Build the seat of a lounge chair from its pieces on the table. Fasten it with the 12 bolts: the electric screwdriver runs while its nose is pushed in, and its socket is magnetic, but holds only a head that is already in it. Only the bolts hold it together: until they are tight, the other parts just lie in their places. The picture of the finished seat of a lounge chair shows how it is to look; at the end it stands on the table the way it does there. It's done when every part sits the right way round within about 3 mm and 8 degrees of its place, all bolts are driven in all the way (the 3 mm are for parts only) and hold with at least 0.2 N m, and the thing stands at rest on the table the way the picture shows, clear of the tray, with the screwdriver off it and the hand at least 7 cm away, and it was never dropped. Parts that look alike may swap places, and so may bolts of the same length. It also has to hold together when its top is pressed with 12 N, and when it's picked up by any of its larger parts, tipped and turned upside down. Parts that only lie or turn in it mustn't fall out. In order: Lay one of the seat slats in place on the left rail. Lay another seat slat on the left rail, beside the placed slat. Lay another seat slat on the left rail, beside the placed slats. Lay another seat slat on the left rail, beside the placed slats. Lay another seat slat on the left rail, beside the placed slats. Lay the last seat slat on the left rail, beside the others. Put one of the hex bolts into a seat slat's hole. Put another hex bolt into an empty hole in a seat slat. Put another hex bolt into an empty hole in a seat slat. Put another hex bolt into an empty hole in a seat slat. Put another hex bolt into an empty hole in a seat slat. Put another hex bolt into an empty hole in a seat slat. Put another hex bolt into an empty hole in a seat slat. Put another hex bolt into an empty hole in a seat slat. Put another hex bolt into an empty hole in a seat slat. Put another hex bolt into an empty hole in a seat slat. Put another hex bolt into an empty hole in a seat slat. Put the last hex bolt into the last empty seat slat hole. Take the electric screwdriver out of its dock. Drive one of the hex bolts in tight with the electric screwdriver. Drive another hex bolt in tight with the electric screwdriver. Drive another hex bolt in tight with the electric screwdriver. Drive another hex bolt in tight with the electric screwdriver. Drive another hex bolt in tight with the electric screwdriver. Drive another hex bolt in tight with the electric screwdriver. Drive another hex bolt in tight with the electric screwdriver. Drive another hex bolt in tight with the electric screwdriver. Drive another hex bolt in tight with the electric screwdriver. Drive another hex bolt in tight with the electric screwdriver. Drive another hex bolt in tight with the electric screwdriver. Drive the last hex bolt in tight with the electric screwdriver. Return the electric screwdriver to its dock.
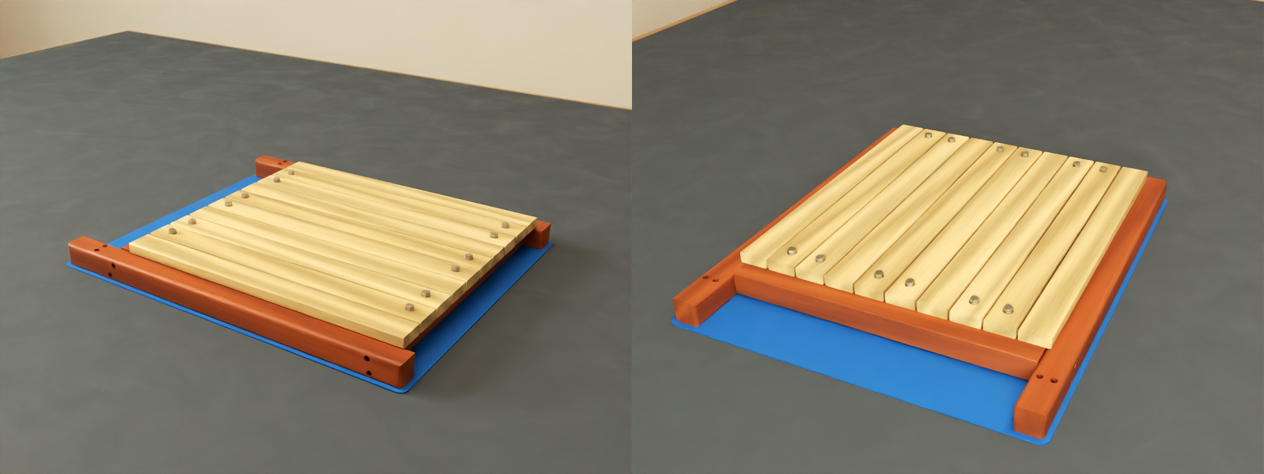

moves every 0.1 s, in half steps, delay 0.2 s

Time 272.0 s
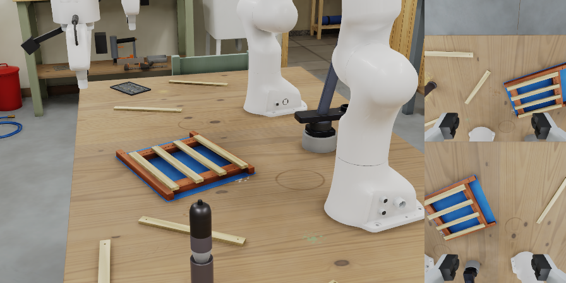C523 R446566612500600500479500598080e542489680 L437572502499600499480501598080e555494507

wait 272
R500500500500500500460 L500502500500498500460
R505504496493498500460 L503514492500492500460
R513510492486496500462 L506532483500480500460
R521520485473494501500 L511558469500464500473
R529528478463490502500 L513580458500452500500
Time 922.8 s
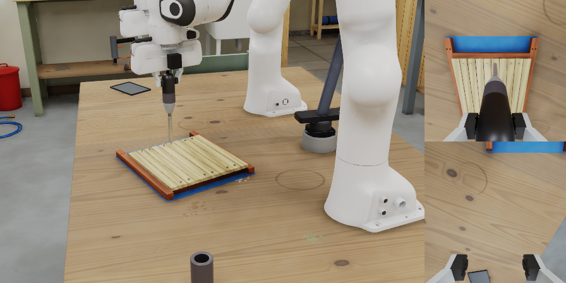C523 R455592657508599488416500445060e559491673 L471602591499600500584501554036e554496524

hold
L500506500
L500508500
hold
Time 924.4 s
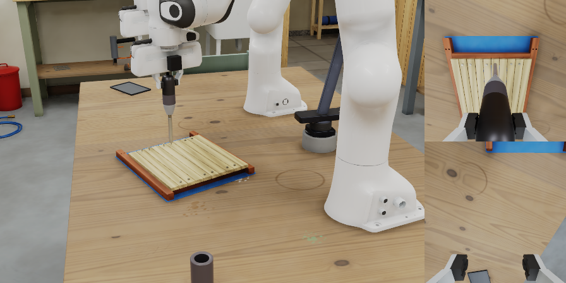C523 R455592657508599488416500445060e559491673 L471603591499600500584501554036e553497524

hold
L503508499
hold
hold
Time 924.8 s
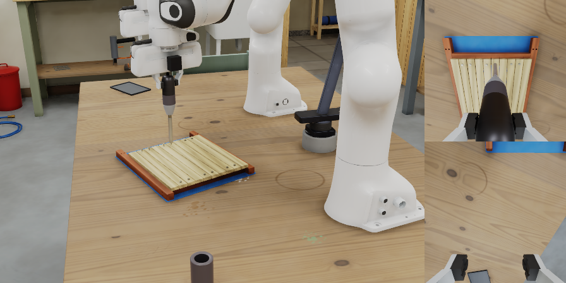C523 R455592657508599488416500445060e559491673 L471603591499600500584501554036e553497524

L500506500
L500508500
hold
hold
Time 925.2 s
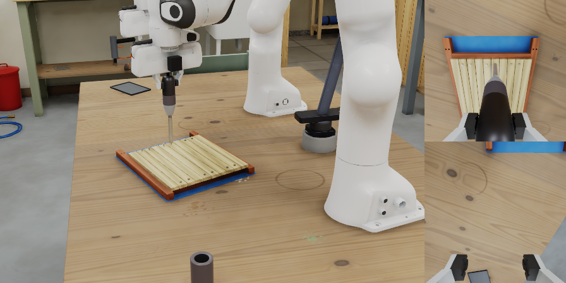C523 R455592657508599488416500445060e559491673 L471604591499600500584501554036e553497524

hold
L501508498
hold
L500510500
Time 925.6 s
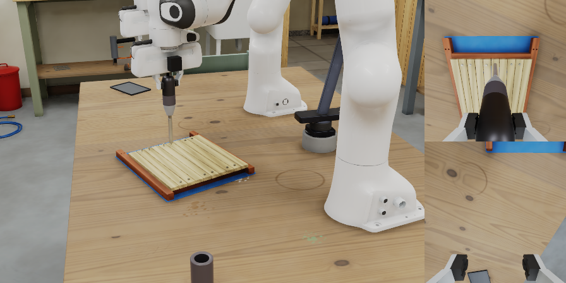C523 R455592657508599488416500445060e559491673 L471604591499600500584501554036e553497524

hold
hold
hold
hold
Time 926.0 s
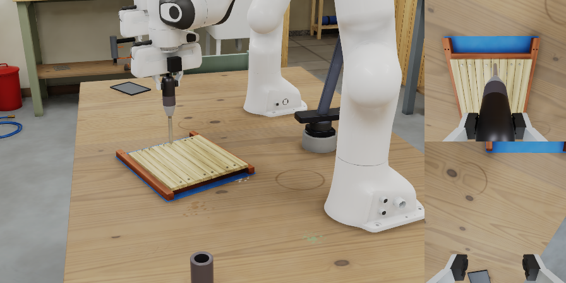C523 R455592657508599488416500445060e559491673 L471604591499600500584501554036e552497525

hold
hold
hold
hold
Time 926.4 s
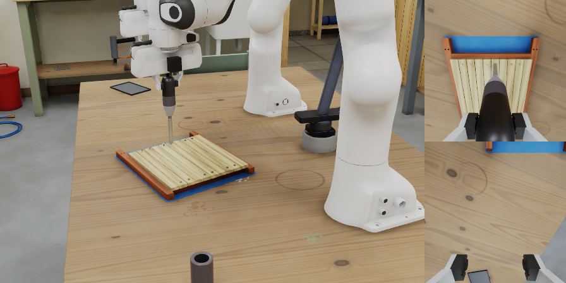C523 R455592657508599488416500445060e559491673 L471604591499600500584501554036e552497525

L501510498
hold
hold
hold
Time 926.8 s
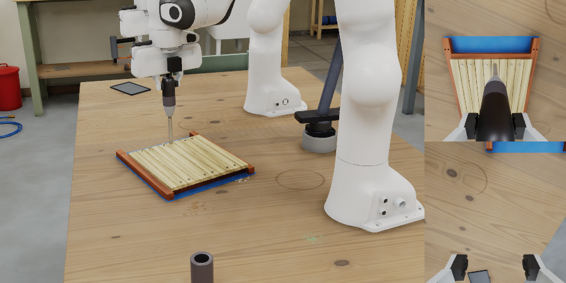C523 R455592657508599488416500445060e559491673 L471604591499600500584501554036e552497525

L502510501
hold
hold
hold
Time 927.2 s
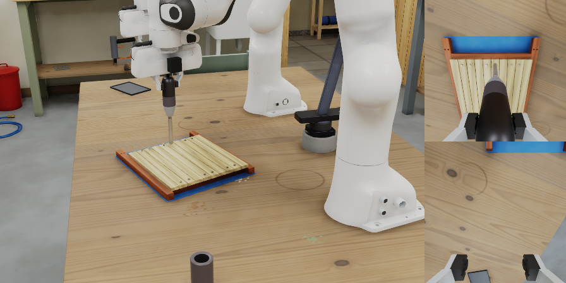C523 R455592657508599488416500445060e559491673 L471605591499600500584501555036e552497525

L501510498
hold
hold
hold
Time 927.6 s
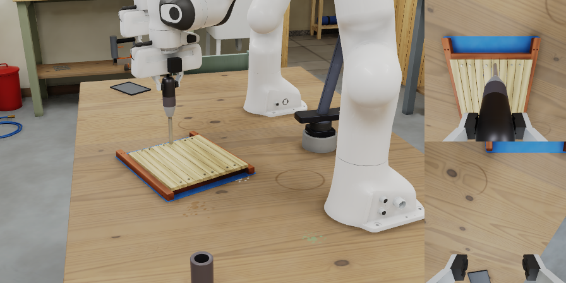C523 R455592657508599488416500445060e559491673 L471605591499600500584501554036e552497525

L501510498
hold
hold
L502510501
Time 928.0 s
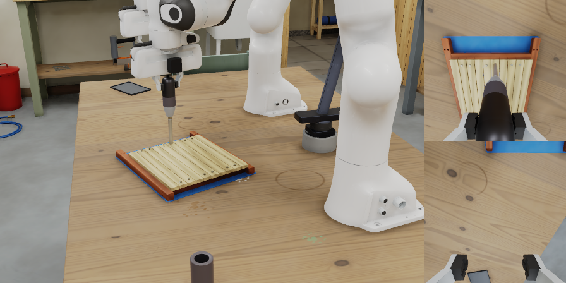C523 R455592657508599488416500445060e559491673 L471605591499600500584501554036e552497525

hold
hold
L501510498
hold
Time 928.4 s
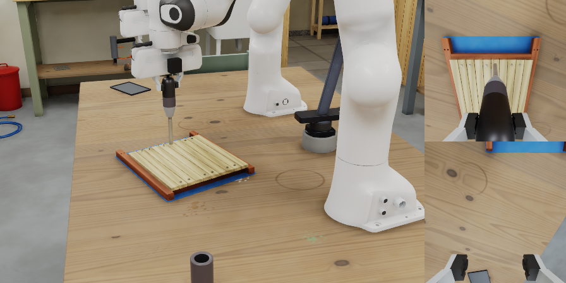C523 R455592657508599488416500445060e559491673 L471605591499600500584501554036e552497525

hold
hold
hold
hold
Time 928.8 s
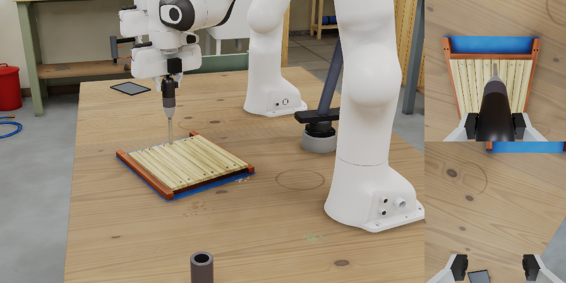C523 R455592657508599488416500445060e559491673 L471605591499600500583501555036e552497525

hold
hold
hold
hold
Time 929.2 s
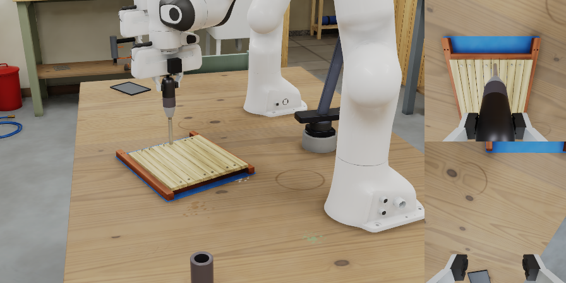C523 R455592657508599488416500445060e559491673 L471605591499600500584501555036e552497525

hold
hold
hold
hold
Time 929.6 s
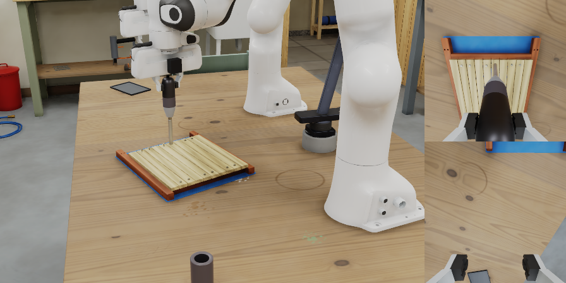C523 R455592657508599488416500445060e559491673 L471605591499600500584501555036e552497525

hold
L501500498
L501488498
L497472498
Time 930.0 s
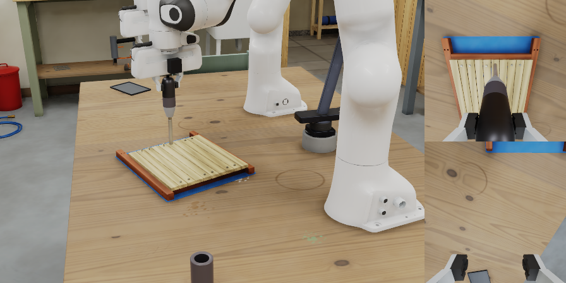C523 R455592657508599488416500445060e559491673 L471605591499600500584501554036e552497525

L493458496
L480460490
L475484484
L479502484
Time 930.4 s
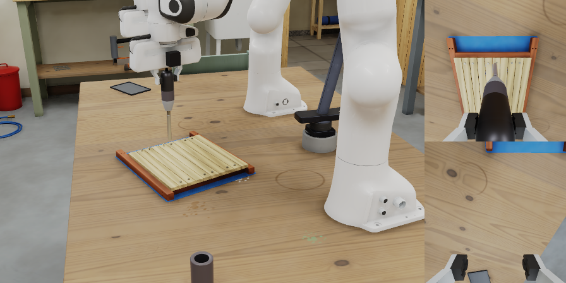C523 R455592657508599488416500445060e559491673 L470599590499600500584501554036e554496524

L490502493
hold
L498498499
hold
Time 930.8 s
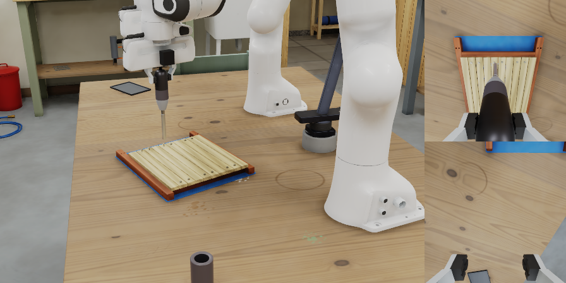C523 R455592657508599488416500445060e559491673 L467599588499600500584501554036e553496523

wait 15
L500500500
L498504499
L497508498
L498508499
L498504499
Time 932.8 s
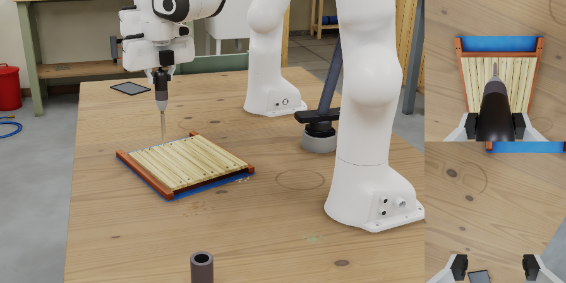C523 R455592657508599488416500445060e559491673 L466599588499600500584501554036e553496523

L500504500
L500504500
hold
hold
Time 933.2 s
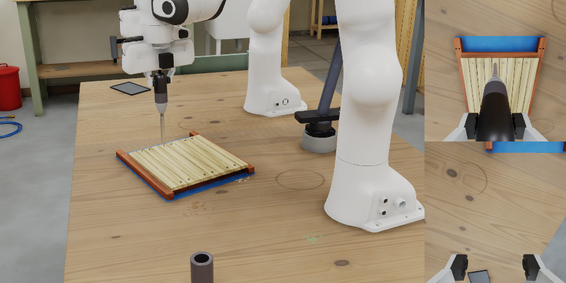C523 R455592657508599488416500445060e559491673 L466601587499600500584501554036e552497523

L500500500
hold
L500500500
L500500500
hold
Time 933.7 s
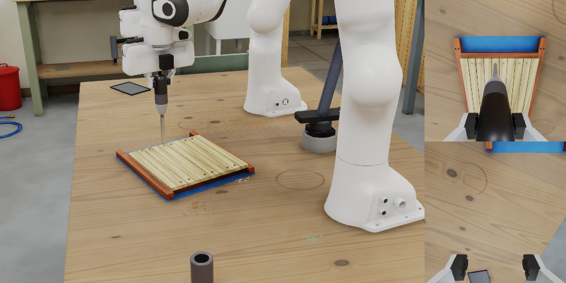C523 R455592657508599488416500445060e559491673 L466602587499600500584501554036e552497524

L502500501
L502500501
hold
hold
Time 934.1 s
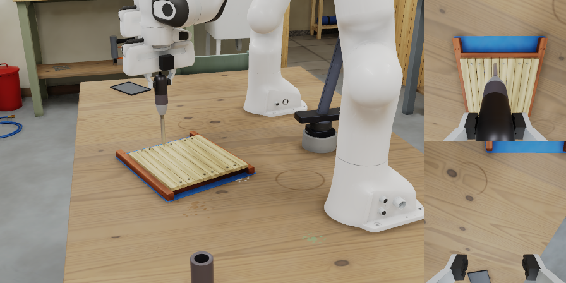C523 R455592657508599488416500445060e559491673 L466602588499600500584501554036e551497524

hold
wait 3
L502504501
L502506501
hold
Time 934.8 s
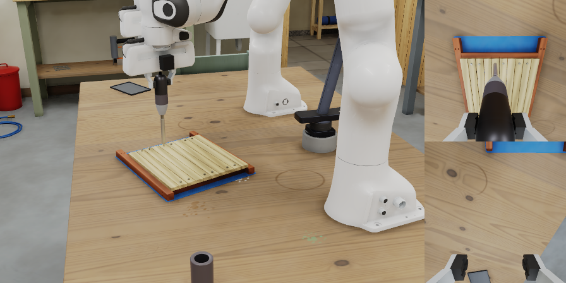C523 R455592657508599488416500445060e559491673 L466602588499600500584501554036e552497524

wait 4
L500506500
L500508500
hold
hold
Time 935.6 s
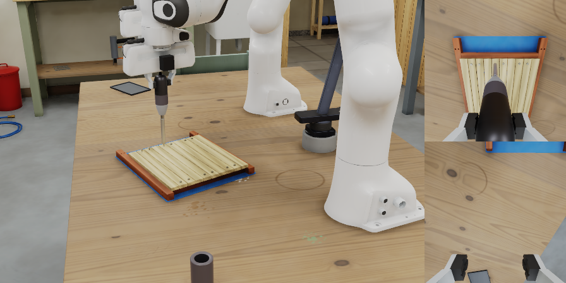C523 R455592657508599488416500445060e559491673 L466602588498600500584501554036e551497524

L501504498
L501506498
L500508500
hold
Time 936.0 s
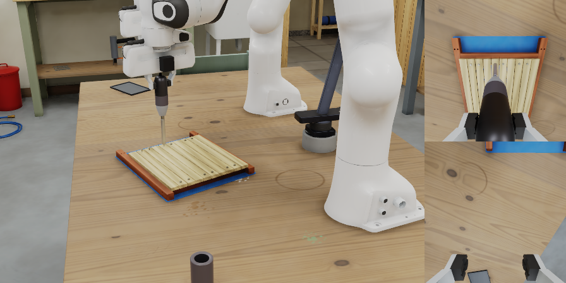C523 R455592657508599488416500445060e559491673 L466603588499600500584501554036e551497524

hold
L503506499
L503508499
hold
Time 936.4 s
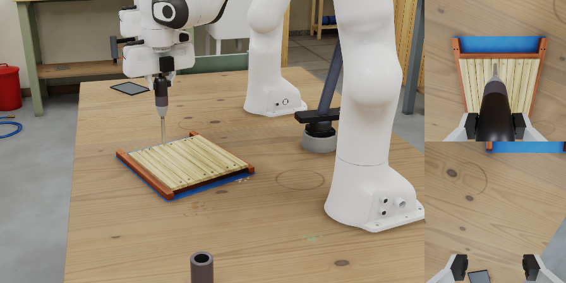C523 R455592657508599488416500445060e559491673 L466603588499600500584501554036e551497524

hold
hold
L500508500
hold
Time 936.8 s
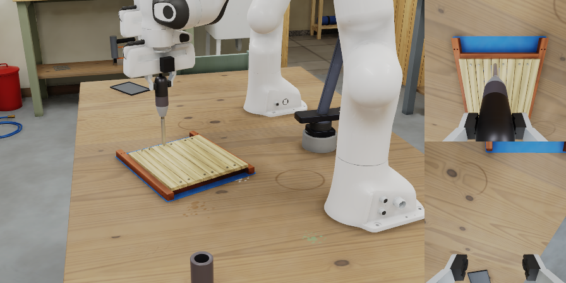C523 R455592657508599488416500445060e559491673 L466603588498600500584501554036e551497524

hold
hold
hold
hold
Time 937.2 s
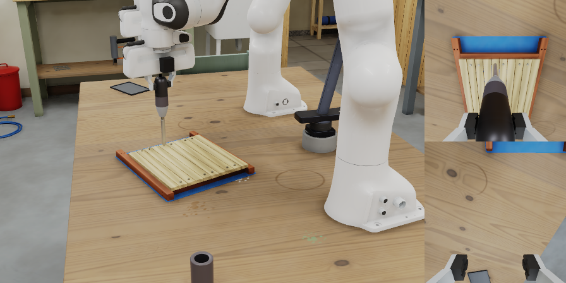C523 R455592657508599488416500445060e559491673 L466604588499600500584501554036e551497524

hold
hold
L501508498
hold
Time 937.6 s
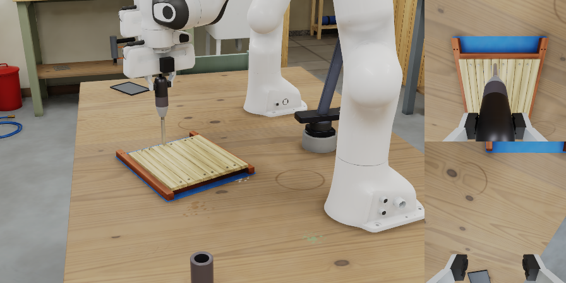C523 R455592657508599488416500445060e559491673 L466604588499600500584501554036e551497524

hold
hold
hold
L502508501
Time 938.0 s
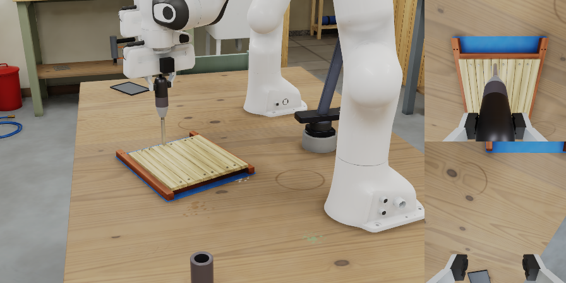C523 R455592657508599488416500445060e559491673 L466604588499600500584501554036e551497524

hold
hold
hold
L501508498
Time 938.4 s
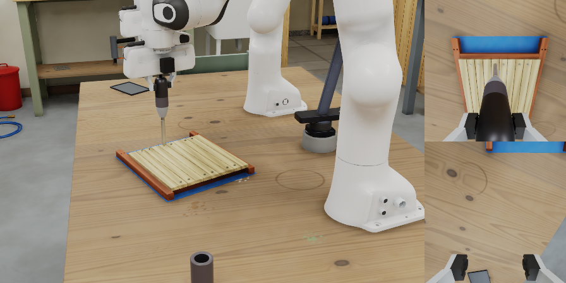C523 R455592657508599488416500445060e559491673 L466604588498600500584501554036e551498524

hold
hold
hold
hold
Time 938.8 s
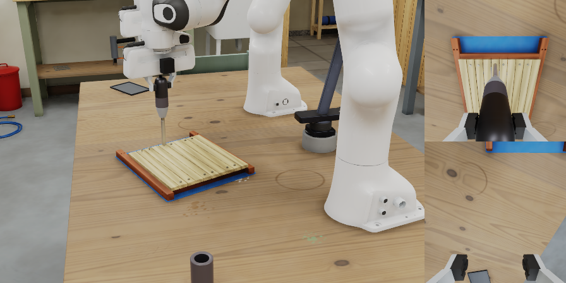C523 R455592657508599488416500445060e559491673 L466604588499600500584501554036e551498524

L500508500
hold
hold
hold
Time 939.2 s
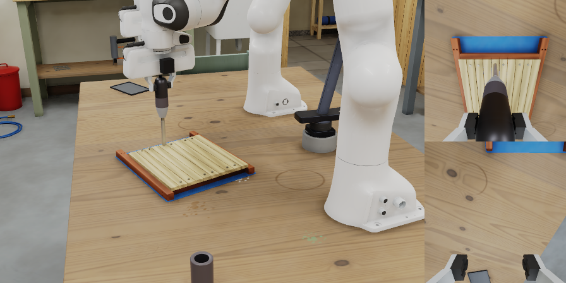C523 R455592657508599488416500445060e559491673 L466604588499600500584501554036e550498524

hold
hold
hold
hold
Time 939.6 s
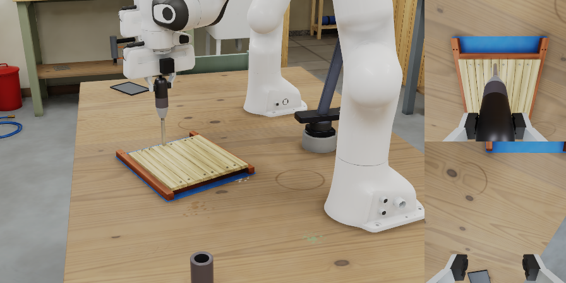C523 R455592657508599488416500445060e559491673 L466604588499600500584501554036e550498524

hold
hold
hold
L501508498
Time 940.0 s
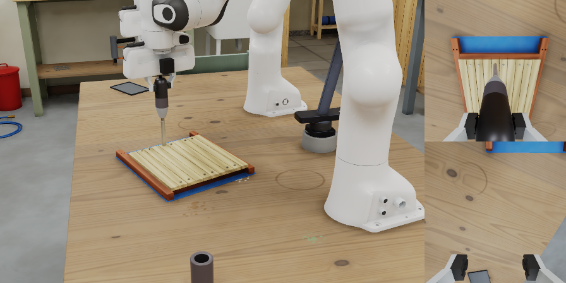C523 R455592657508599488416500445060e559491673 L466604588499600500584501554036e550498524

hold
hold
L502506501
hold
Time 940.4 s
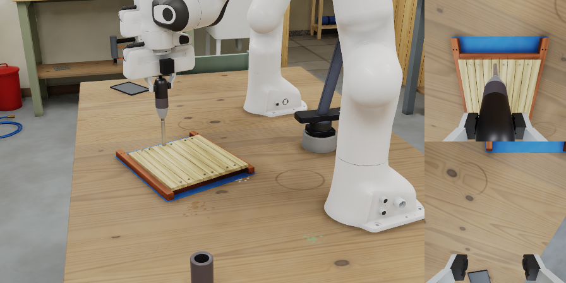C523 R455592657508599488416500445060e559491673 L466605588499600500584501554036e550498524

hold
hold
hold
L501508498
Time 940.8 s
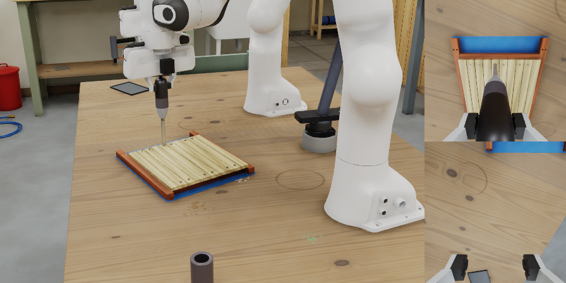C523 R455592657508599488416500445060e559491673 L466605588499600500584501554036e550498524

hold
hold
hold
hold
